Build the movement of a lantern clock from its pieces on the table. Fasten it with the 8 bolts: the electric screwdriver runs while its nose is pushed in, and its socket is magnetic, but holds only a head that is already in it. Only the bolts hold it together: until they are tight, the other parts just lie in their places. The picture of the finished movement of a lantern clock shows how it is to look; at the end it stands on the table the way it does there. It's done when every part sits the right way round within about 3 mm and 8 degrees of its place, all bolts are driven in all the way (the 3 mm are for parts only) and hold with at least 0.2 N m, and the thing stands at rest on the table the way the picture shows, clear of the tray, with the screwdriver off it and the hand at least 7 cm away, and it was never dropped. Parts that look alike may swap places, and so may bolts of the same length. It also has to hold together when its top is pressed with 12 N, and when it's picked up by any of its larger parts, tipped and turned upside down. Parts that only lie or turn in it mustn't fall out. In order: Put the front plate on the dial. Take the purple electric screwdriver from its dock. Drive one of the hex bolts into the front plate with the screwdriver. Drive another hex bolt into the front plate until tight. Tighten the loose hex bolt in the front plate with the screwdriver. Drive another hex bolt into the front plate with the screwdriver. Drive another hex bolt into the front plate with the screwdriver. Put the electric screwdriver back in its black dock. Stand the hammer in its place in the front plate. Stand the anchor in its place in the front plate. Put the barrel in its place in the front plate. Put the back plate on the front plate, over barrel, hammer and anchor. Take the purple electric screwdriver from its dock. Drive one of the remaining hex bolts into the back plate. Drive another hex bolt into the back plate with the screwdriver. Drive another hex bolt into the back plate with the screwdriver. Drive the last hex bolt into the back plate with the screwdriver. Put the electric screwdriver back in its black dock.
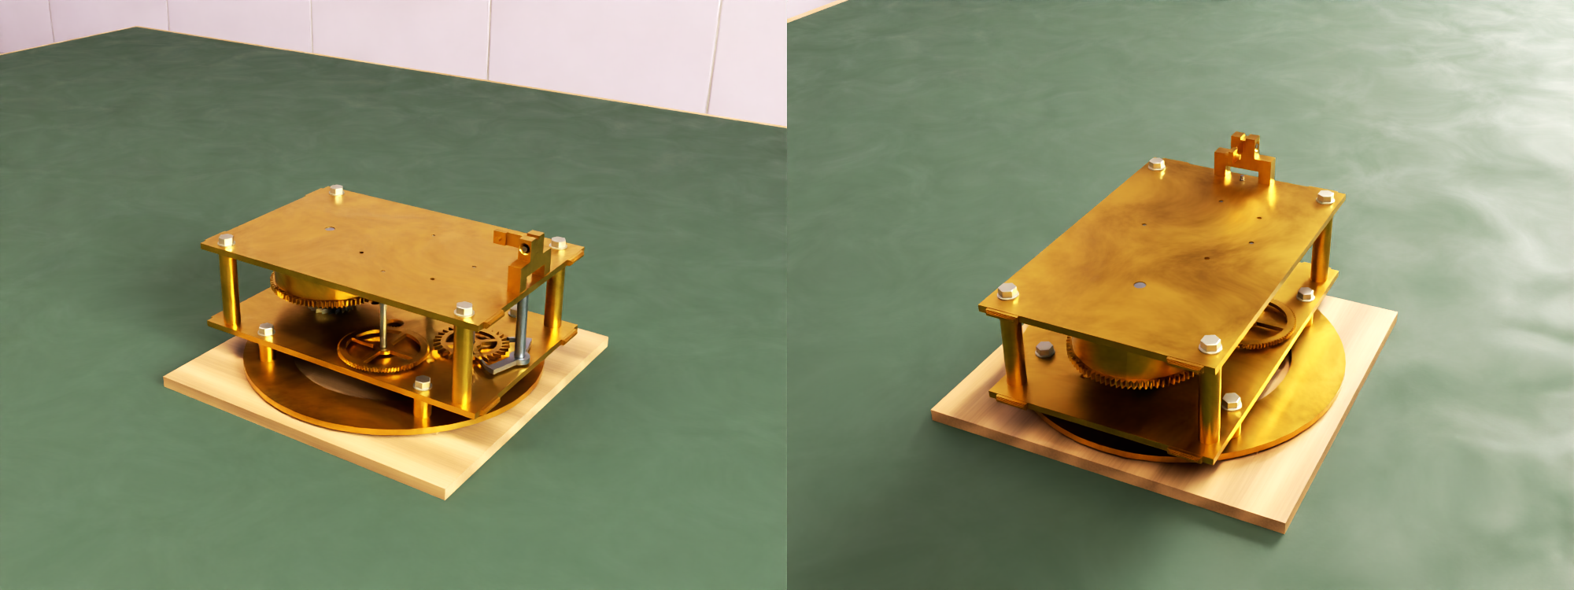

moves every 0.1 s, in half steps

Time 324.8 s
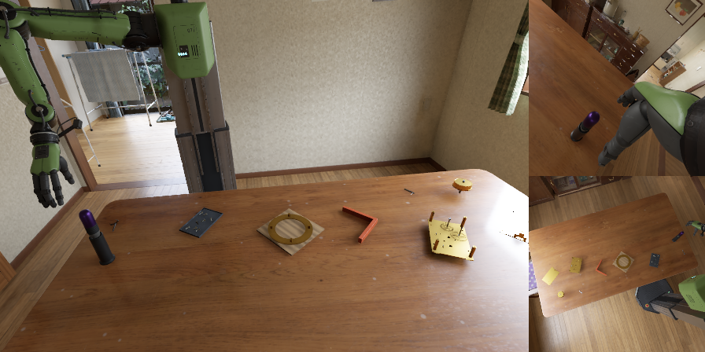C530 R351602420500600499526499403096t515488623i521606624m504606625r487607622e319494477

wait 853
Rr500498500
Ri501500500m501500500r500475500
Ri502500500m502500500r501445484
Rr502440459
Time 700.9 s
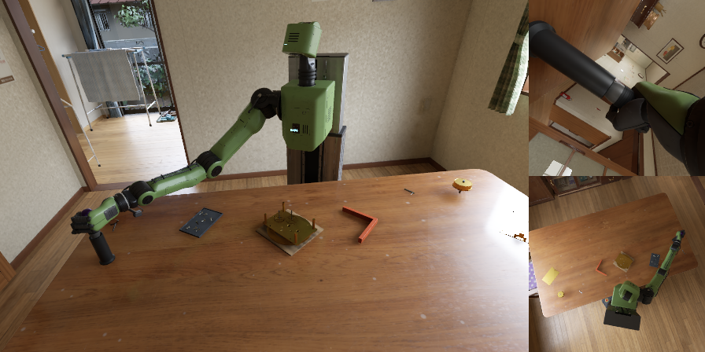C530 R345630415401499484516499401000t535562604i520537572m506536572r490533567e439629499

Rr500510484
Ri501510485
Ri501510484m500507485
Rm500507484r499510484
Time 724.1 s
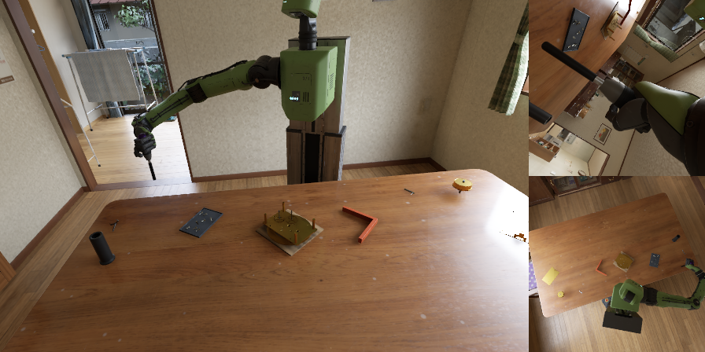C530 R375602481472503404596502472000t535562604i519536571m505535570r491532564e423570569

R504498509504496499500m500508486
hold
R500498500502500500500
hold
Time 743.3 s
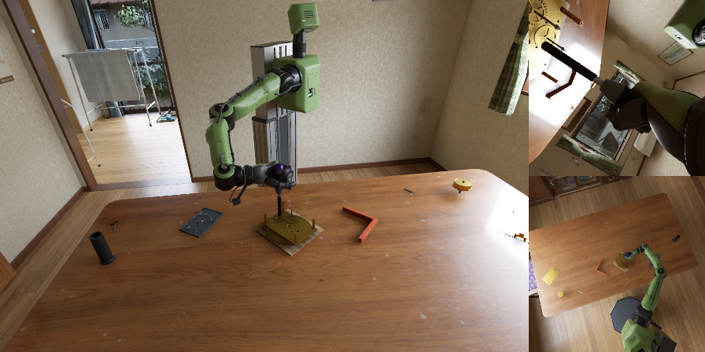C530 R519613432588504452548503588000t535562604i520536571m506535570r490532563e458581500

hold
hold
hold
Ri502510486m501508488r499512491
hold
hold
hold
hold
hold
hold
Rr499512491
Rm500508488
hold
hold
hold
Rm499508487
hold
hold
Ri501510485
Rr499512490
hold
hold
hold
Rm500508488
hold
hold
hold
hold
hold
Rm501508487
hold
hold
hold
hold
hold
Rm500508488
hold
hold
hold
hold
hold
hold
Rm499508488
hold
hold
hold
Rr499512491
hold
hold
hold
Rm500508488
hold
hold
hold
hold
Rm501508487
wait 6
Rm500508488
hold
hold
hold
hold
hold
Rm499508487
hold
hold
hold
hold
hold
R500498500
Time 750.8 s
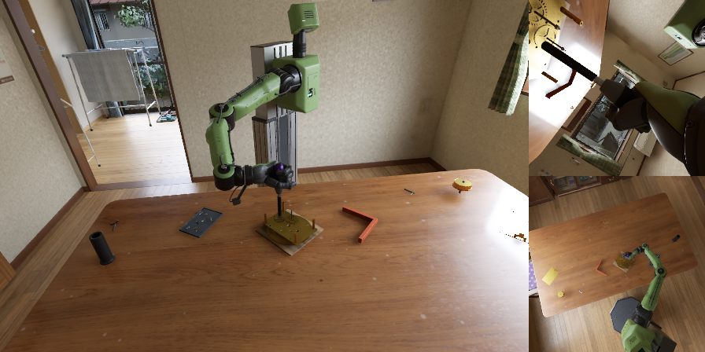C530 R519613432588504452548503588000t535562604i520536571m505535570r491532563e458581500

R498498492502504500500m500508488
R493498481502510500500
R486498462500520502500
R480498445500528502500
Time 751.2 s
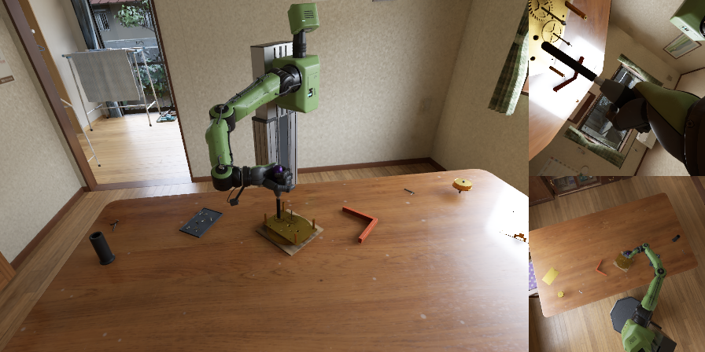C530 R517613426583504444556503583000t535562604i520536571m505535570r491532563e458582500

R474504441500532502500
R473516445502532500500
R482528463500526500500
R491540482500518502500m501508488
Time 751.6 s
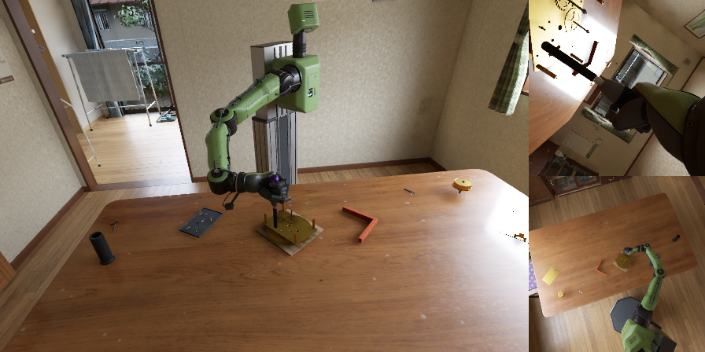C530 R512618416570504428572503570000t535562604i520536571m505535570r491532563e459586501

R497546495500514502500
R498544499500512502500
R500534500500508502500
R503522503502504501500i502510486
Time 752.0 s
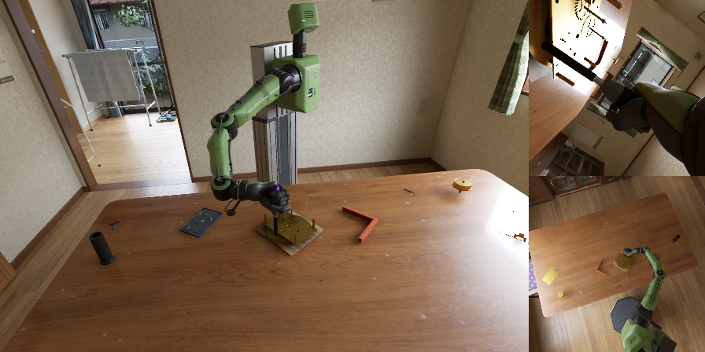C530 R511626415564504423577503564000t535562604i520536571m506535570r491532563e459591503

R505512505
R508502506
R507498504500498500500m500508488
R505498503r499511490
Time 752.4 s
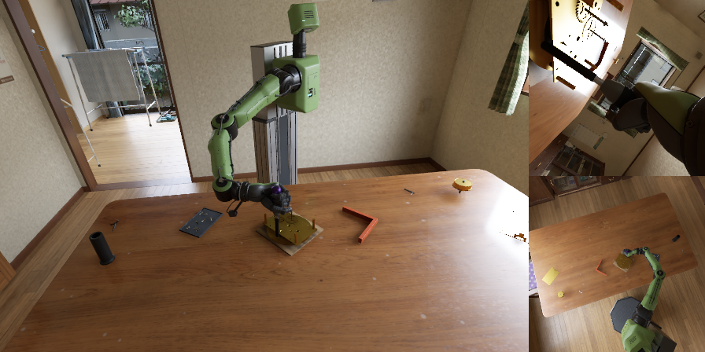C530 R512627416564504424576503564000t535562604i520536571m506535570r491532563e459592504

hold
hold
R502498501m499508488
hold
hold
hold
hold
hold
hold
Ri501510485
Rm500508488
hold
hold
hold
hold
Rm501508488
hold
hold
hold
hold
hold
hold
Rm500508488r499512491
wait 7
Rm499508487
hold
hold
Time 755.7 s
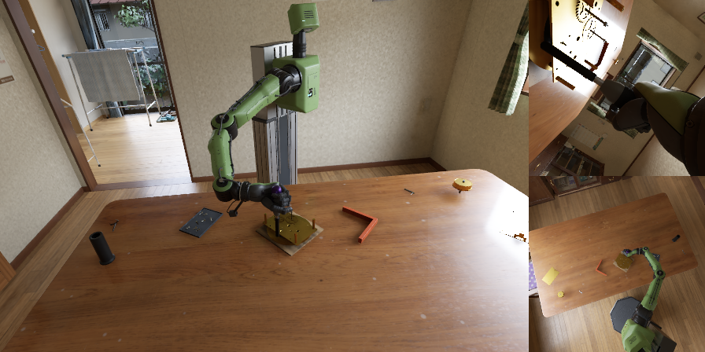C530 R513627416565504424576503565000t535562604i520536571m506535570r490532563e459592504

hold
Ri502510486
hold
Rm500508488
hold
Rr499511490
hold
hold
Ri501510486m501508488
hold
hold
hold
hold
hold
hold
Rm500508488
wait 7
Rm499508488
hold
hold
hold
hold
Rm500508488
hold
Rr498512491
hold
hold
hold
Rm501508488
Rr499511490
Ri502510486
hold
hold
hold
Rr499512490
hold
hold
Rm500508488
hold
Rr500512490
hold
hold
hold
hold
hold
hold
Rm499508488r499511490
Ri501510486
hold
hold
Rr498512491
Rm500508488
hold
hold
hold
hold
Rr499511490
Rm501508488
hold
hold
Rr500512490
hold
hold
hold
hold
Rm500508488
hold
hold
hold
Rr499511490
hold
R504500501
Ri502510486
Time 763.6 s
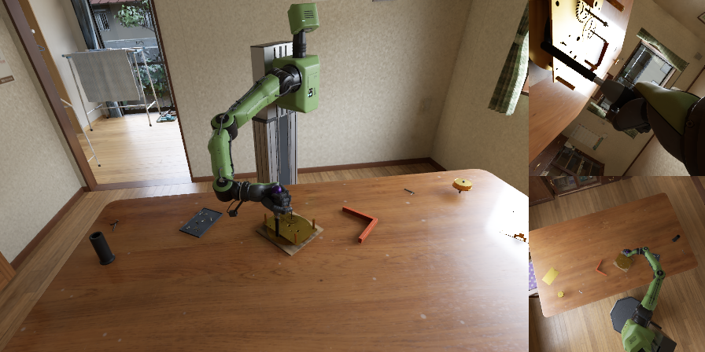C530 R513627416565504424576503565000t535562604i520536570m506535570r491532563e459592504

R504498501
Rm499508488r498512491
hold
hold
hold
hold
Rm500508488r499511490
hold
hold
hold
hold
Ri501510486m501508488
Rr500512490
hold
hold
hold
hold
hold
Rm500508488
hold
hold
Rr499511490
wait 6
Rm499508488
Rr498511490
hold
Ri502510486
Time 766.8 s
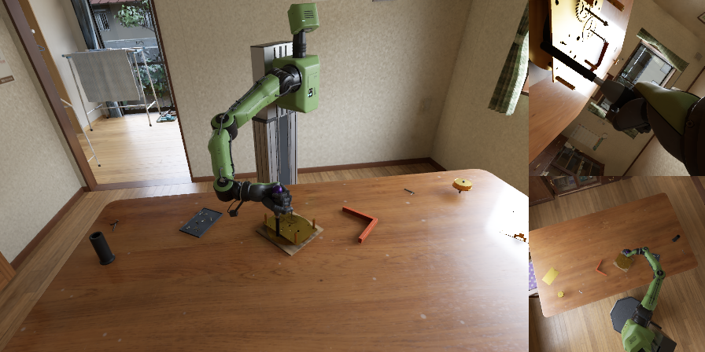C530 R513627417565504424576503565000t535562604i520536571m505535570r490532563e458592504

hold
Rm500508488
hold
Rr499512491
hold
Rm501508488
Rr500511490
hold
hold
hold
hold
hold
Ri501510486m500508488
hold
hold
hold
hold
hold
hold
Rr499511490
Rm499508488
hold
hold
hold
hold
Rm500508488
hold
hold
hold
Rr498512491
hold
Rm501508488
Ri502510486
hold
Rr499511490
hold
hold
hold
hold
Rm500508488r500512490
hold
hold
hold
hold
hold
Ri501510486
hold
Rr499511490
Rm499508488
hold
hold
hold
hold
Rm500508488
Rr498511490
hold
hold
hold
hold
Rm501508488r499512491
hold
Rr500512491
Ri502510486
hold
hold
hold
Rr499511490
Rm500508488
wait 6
Rm499508488
hold
Ri501510486
hold
hold
hold
Rm500508488
hold
R498498500r498511490
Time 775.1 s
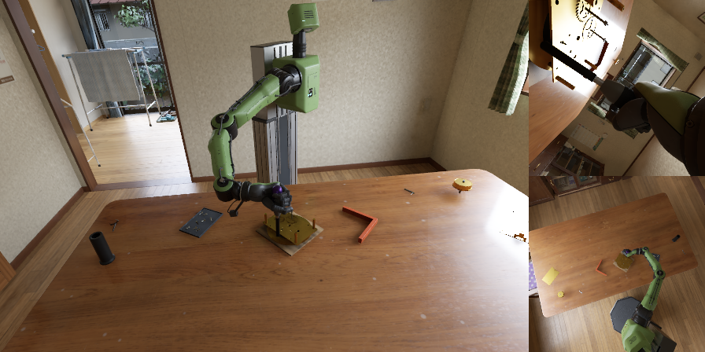C530 R513627417565504424576503565000t535562604i520536570m505535570r491532563e459592504

R496498499
R491498496502502500500
R490492494m501508488
R495474497502496500500
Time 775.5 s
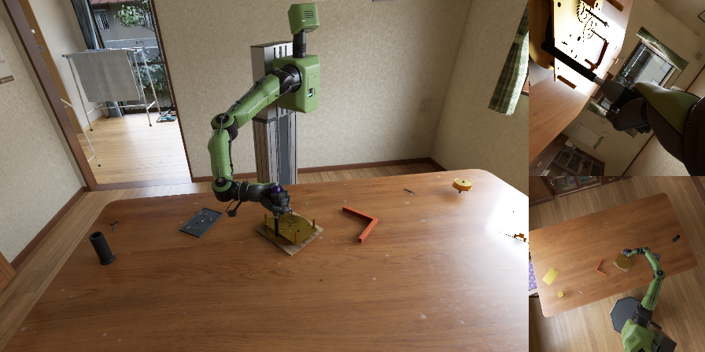C530 R512627416564504423577503564000t535562604i520536570m505535570r490532563e459592504

R502456500502490500500
R502446501500488502500r499512491
R501448504500488502500
R501456504500490500500
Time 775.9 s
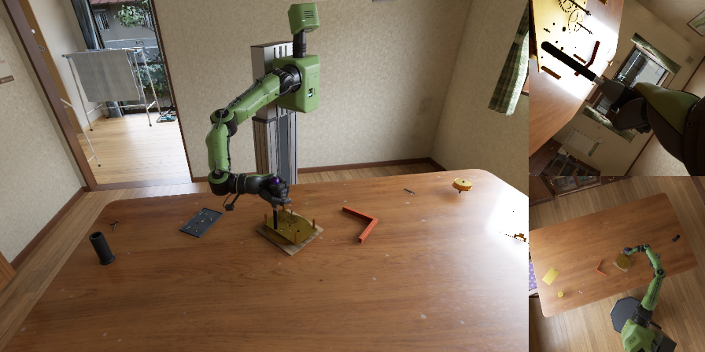C530 R512617416570505429571503570000t535562604i520536571m506535570r490532563e459586501

R502468501500492500500
R502484501i502510486m500508488r500512490
hold
R500498502
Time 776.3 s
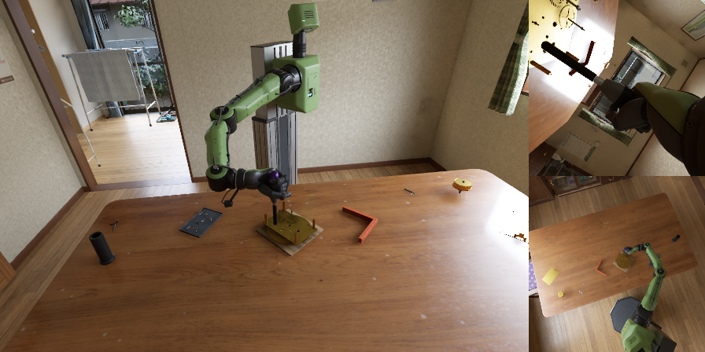C530 R512613416572504431569503573000t535562604i520536570m506535570r491532563e459584500

hold
hold
hold
hold
Rm499508488r498512491
hold
Ri501510486
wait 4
Rm500508488
hold
Rr499511490
hold
hold
hold
Rm501508488
hold
hold
Rr500512491
Ri502510486
hold
Rm500508488
hold
hold
hold
Rr499511490
Rm499508488
Ri501510486
hold
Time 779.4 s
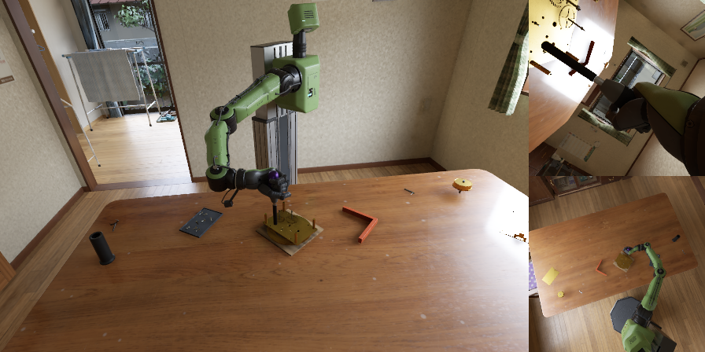C530 R512613416573504431569503573000t535562604i520536570m505535570r491532563e459584500

Rr498512491
hold
hold
hold
hold
hold
Rm500508488
hold
hold
Rr499511490
hold
Rm501508488
hold
hold
Rr500512491
hold
hold
hold
Ri502510486m500508488
hold
hold
hold
Rm499508488r498511490
hold
hold
hold
Ri501510486
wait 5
Rm500508488
Rr500512491
hold
hold
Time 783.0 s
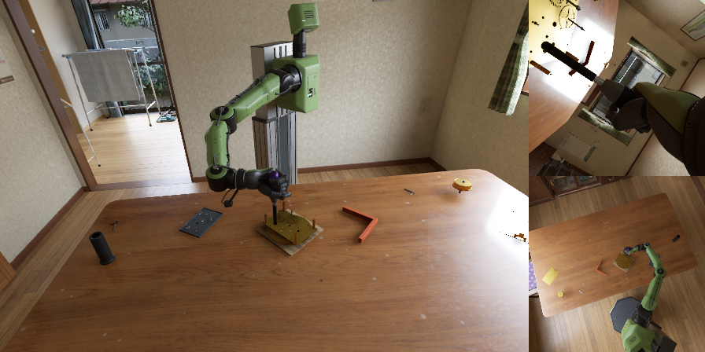C530 R512613416573504431569503573000t535562604i520536571m506535570r491532563e459584500

hold
Rm501508488
hold
hold
hold
Rr499512491
Rm500508488
hold
Ri502510486
Rr498511490
hold
Rm499508488
hold
hold
hold
hold
hold
Ri501510486r499512491
hold
Rm500508488
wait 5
Rm501508488
Rr500512490
hold
hold
hold
hold
Rm500508488
Rr499512491
Ri502510486
hold
hold
Rm499508488r498511490
hold
hold
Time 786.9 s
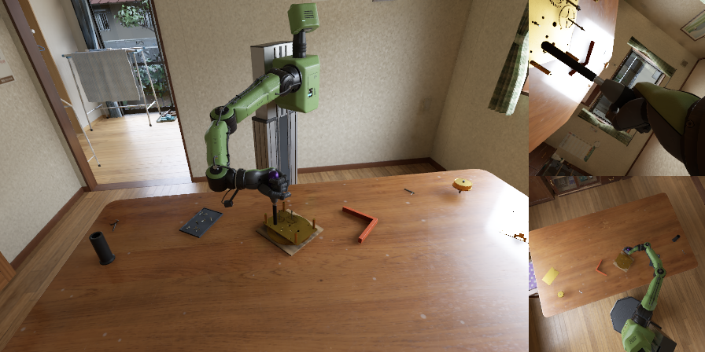C530 R512613416573504431569503573000t535562604i520536570m505535570r490532563e459584500

hold
hold
hold
Ri501510486
Rr499512491
hold
Rm500508488
hold
hold
hold
hold
Rm501508488
hold
hold
hold
hold
Rr500512490
hold
Rm500508488
hold
hold
Ri502510486
Rr499512491
Rm499508488
hold
hold
Rr498511490
hold
hold
hold
hold
hold
Rm500508488
hold
Ri501510486r499512491
hold
hold
hold
Rm501508488
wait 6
Rm500508488
hold
Rr500512490
hold
hold
hold
Rm499508488
hold
hold
Rr499512491
hold
hold
Rr498511490
hold
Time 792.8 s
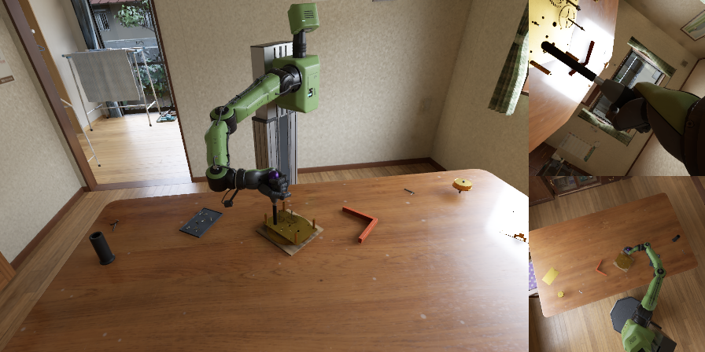C530 R512613416573504431569503573000t535562604i520536571m505535570r491532563e459584500

Rm500508488
hold
hold
hold
Ri502510486
hold
hold
Rm501508488r499512491
hold
hold
hold
hold
Rr499512491
hold
Rm500508488
hold
hold
hold
hold
Rm499508488
hold
Rr499511490
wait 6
Rm500508488
hold
hold
Ri501510485
hold
hold
hold
Rm501509488
hold
hold
hold
hold
hold
Rm500508488r500512491
hold
hold
Rr499512491
hold
Rm499508488
Ri502510486
hold
hold
hold
hold
Rr498511490
hold
Ri501510486
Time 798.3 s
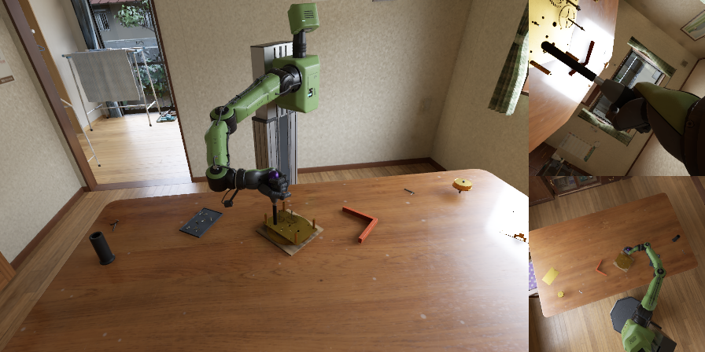C530 R512613416573504431569503573000t535562604i520536570m506535570r491532563e459584500

hold
Rm500509488
hold
hold
hold
Rm501508488
hold
Rr500512491
hold
hold
hold
hold
Rm500508488
hold
Rr499512491
hold
Ri502510486m499508488
hold
Rr498511490
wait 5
Rm500508488
R500490500r499512491
R500480500e500484500
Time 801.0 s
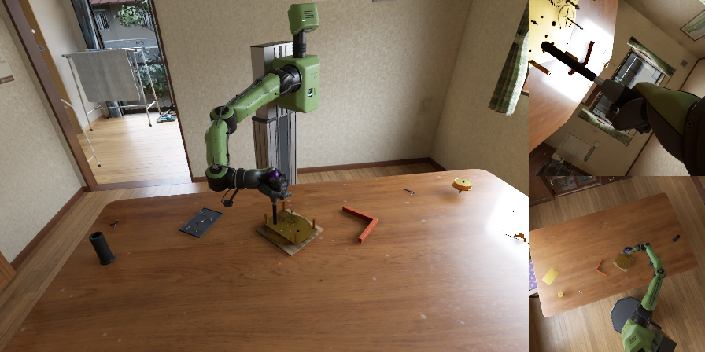C530 R512612416573504431568502573000t535562604i520536571m505535570r491532563e459584500

R500476502
R500482502
R500494502
Rm501508488
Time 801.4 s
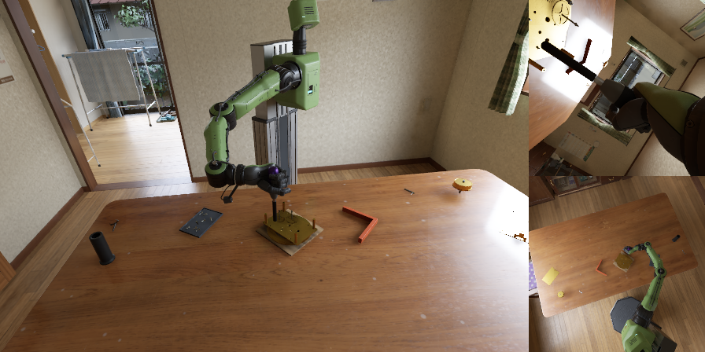C530 R512609416573504431569503573000t535562604i520536571m505535570r491532563e459580500

hold
Ri501510486
hold
Rr500512490
hold
Rm500508488
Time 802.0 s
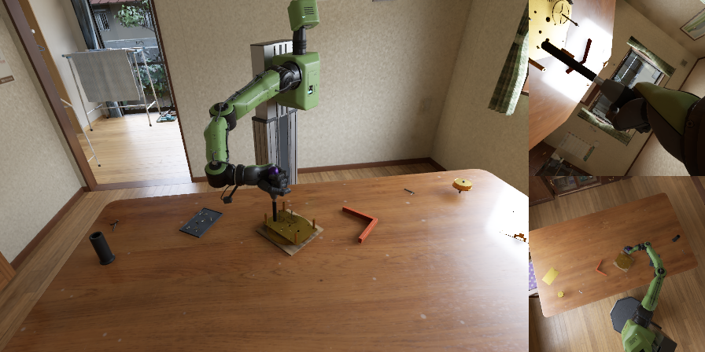C530 R512609416573504431569503573000t535562604i520536570m506535570r491532563e459581500

hold
R505498503 B500500505
R519496503500498502500 B500500515
R541494508500496502500r499512490 B500500530
R561492513500496502500 B499500543
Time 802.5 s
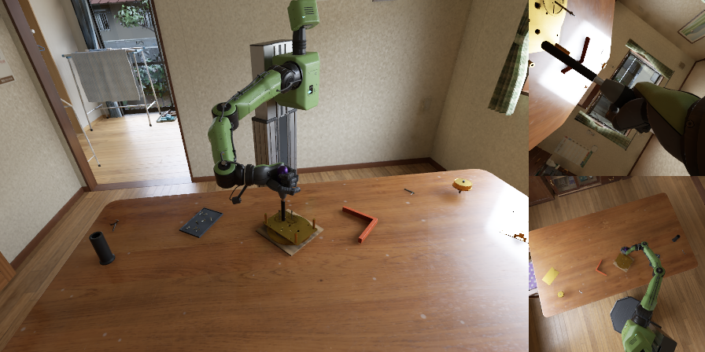C530 R524609417576504435565503576000t535562604i520536570m506535570r491532563e463580497

R569490519500494502500m499508488 B500500553
R564490525r498512491 B500500561
R552492524500496502500 B500500570
R543492524500496502500 B500500576
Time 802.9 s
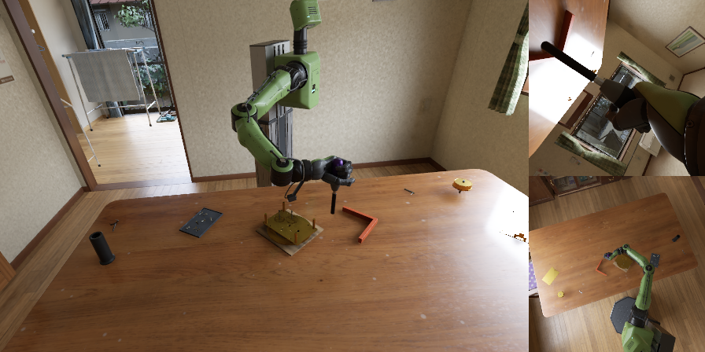C530 R569607425588504453547503588000t535562604i520536570m505535570r491532563e483579487

R531492523 B501500578
R519494518 B501500578
R509496510500498500500 B501500577
R499496502m500508488 B501500573
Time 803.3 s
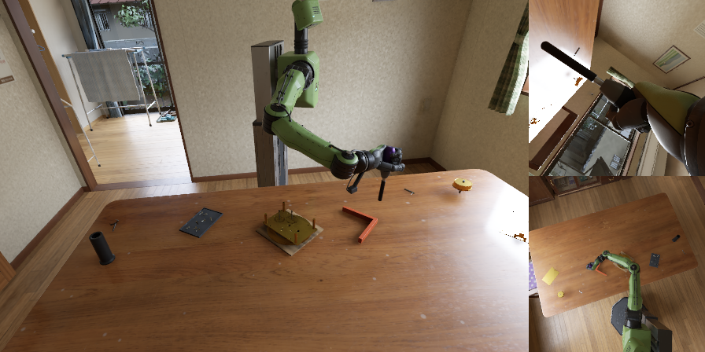C530 R612607442597504475525504597000t535562604i520536570m505535570r491532563e511578479

R492500494502500501500i502510486 B502500567
R485502483502502501500 B502500558
R478504472500504500500 B501499549
R472504462500504500500 B501499537
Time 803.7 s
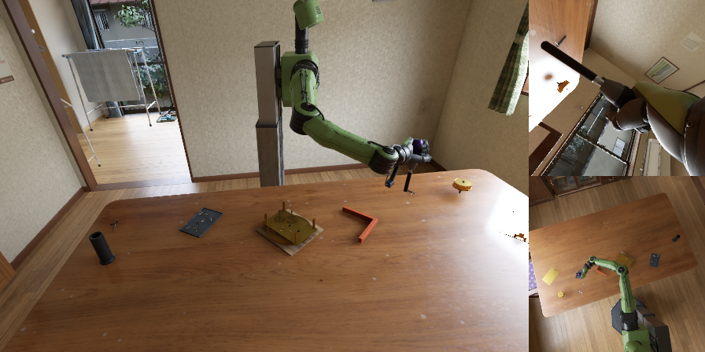C530 R638607455600504492508503600000t535562604i520536570m505535570r491532563e533579478

R463504454500504502500 B501499523
R457506445500506502500m501508488r499511490 B501499510
R455508445500506500500 B497499502
R459506455500506500500 B491499498
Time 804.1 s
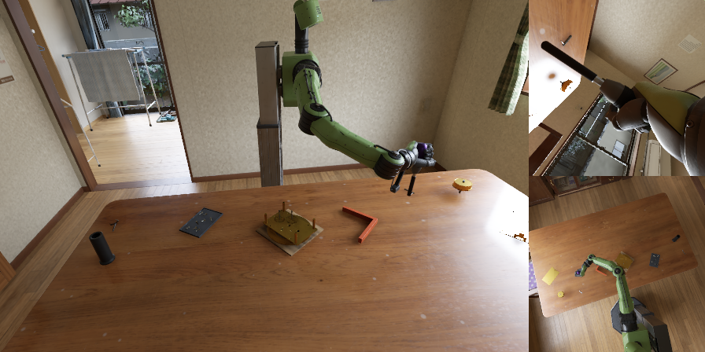C530 R636609449600505493507503600000t535562604i520536570m506535570r491532563e539580478

R469502469 B482500494
R474498478500504500500 B474500489
R477498481m500508488 B466500486
R479498483 B458501484
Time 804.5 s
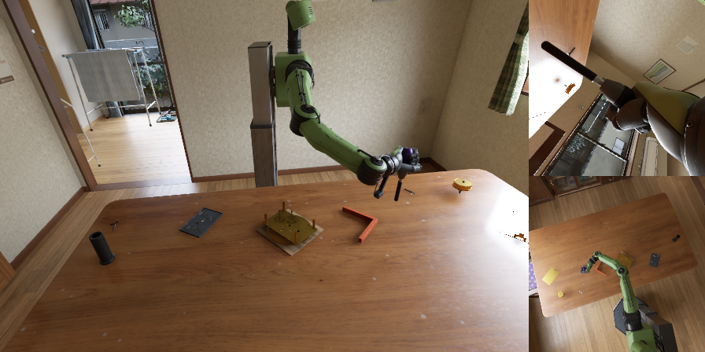C530 R621610445599504490509503600000t535562604i520536570m506535570r491532563e529581479

R484500487500502502500r499512491 B451501481
R485498489 B445502481
B440502482
B436502483
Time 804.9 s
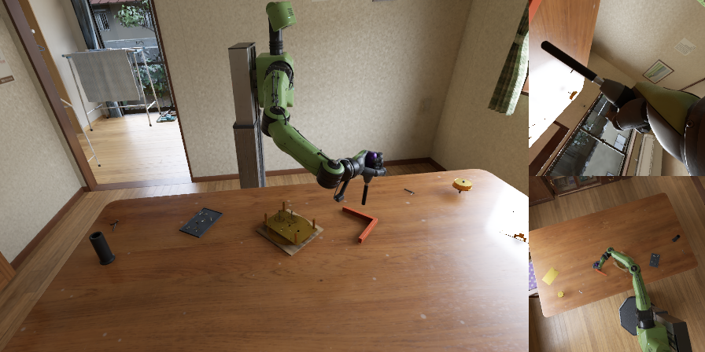C530 R591610442599505486514502599000t535562604i520536570m506535570r491532563e502581482

R503498505 B432503484
Rm499508488 B429503484
R501498504i501510486 B427503486
R504496507 B426503488
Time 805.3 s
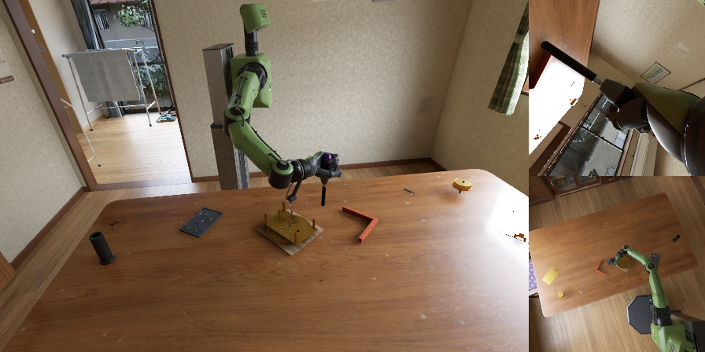C530 R555610443598504482518502598000t535562604i520536570m505535570r491532563e468581486

R508498508 B425503488
R506496509 B427502491
R506496507500498500500 B429502492
R510498506 B431502492
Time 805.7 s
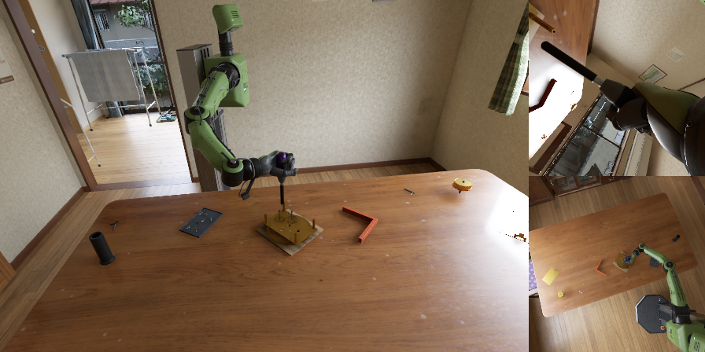C530 R520609447598504479521502598000t535562604i520536570m505535570r491532563e433580492

R505500503500500502500m500508488 B434502491
R502494501 B439502493
R503498505 B445501494
R508500506 B451501496
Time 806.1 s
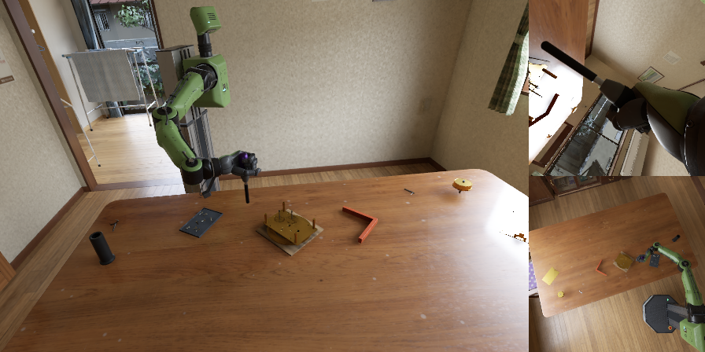C530 R490609451597504476524502597000t535562604i520536570m505535570r491532563e404580498

R511500503500498502500 B457501496
R507500502i502510486 B464501496
R502498501 B472501497
R505496505m501508488 B480501499
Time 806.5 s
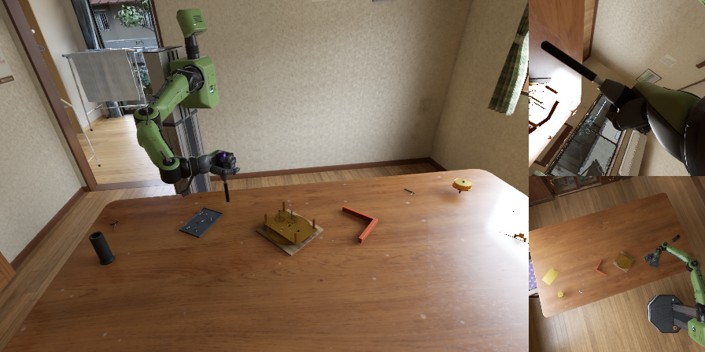C530 R473609454597504476524502597000t535562604i520536570m505535570r491532563e387581502

R510498506 B488501500
R510500506 B495501498
R497502497 B499501487
R474502480500502500500 B501501474
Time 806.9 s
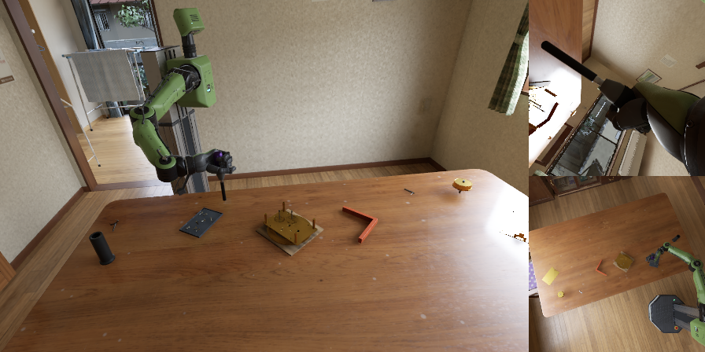C530 R470610455597505475525502597000t535562604i520536570m506535570r491532563e383580503

R453502469500504500500 B501501468
R462500479m500508488 B500501478
R502498501
R541496523500496502500
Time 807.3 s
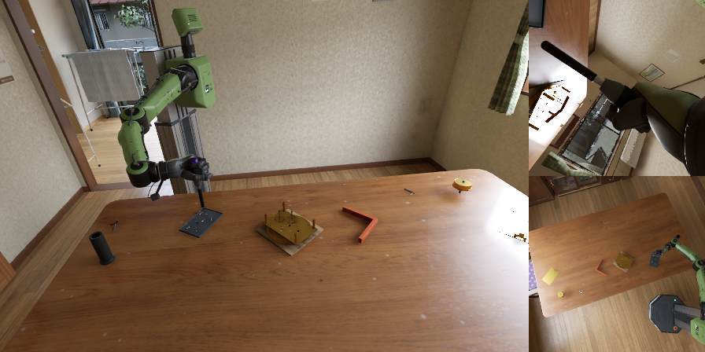C530 R452610447594504467533502594000t535562604i520536570m506535570r491532563e375581504

R548494527
R527496518500496502500
R508496506i501510486m499508488
R500498502
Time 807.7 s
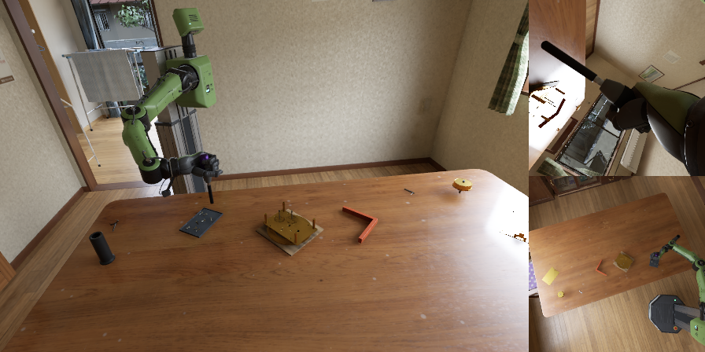C530 R459609451595505469531502595000t535562604i520536570m506535570r491532563e375580504

hold
hold
hold
Rr499512492
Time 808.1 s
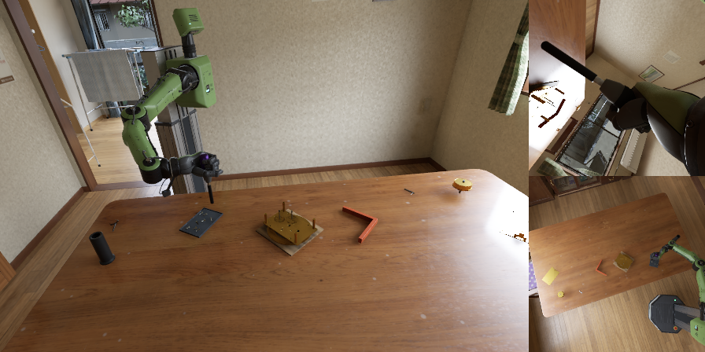C530 R460609451595505469531502595000t535562604i520536570m505535570r491532563e375580504

B500500500
R500498502
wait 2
R500498500m500508489
Rr499511491
Ri502510486
hold
Rm501508488
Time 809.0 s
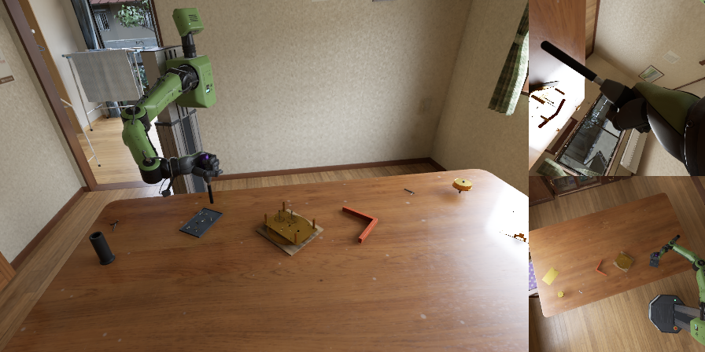C530 R460609451595505469531502595000t535562604i520536570m506535570r491532563e375580504

hold
hold
hold
hold
Rm500508488
hold
hold
hold
Rr499511490
Rm499508488
Ri501510486
hold
hold
hold
hold
Rr499512491
hold
Rm500508488
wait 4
Ri502510486
hold
hold
Rm501508488
hold
hold
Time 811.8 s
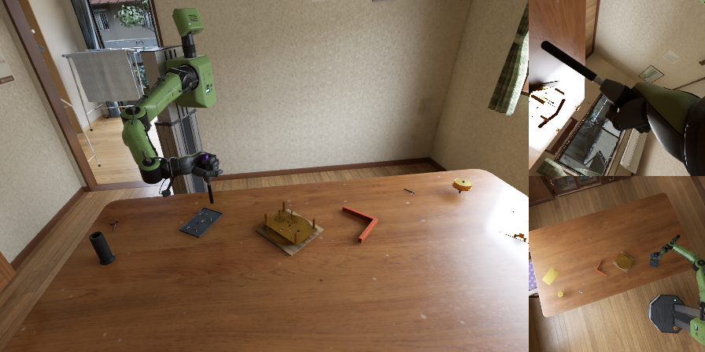C530 R460609451595505469531502595000t535562604i520536570m506535570r491532563e375580504

R500490500
R500480500e500480500
R500474502m500508488
R500482502
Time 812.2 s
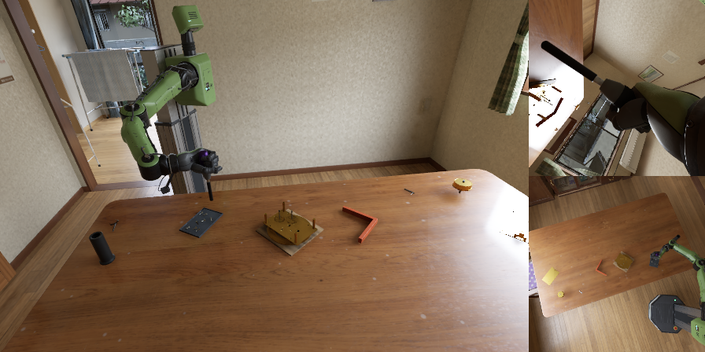C530 R460606451595505470530502595000t535562604i520536570m506535570r491532563e376577504

hold
R500500500
hold
Ri501510486m499508488
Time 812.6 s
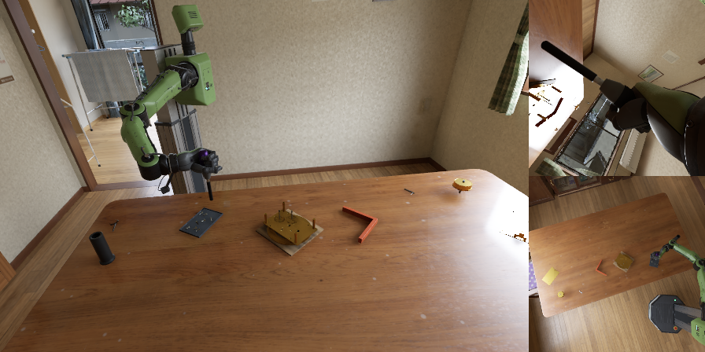C530 R460606451595505470530502595000t535562604i520536570m506535570r491532563e376577504

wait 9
Rm500508489
hold
hold
Ri502510486
hold
R500500502
R497508505
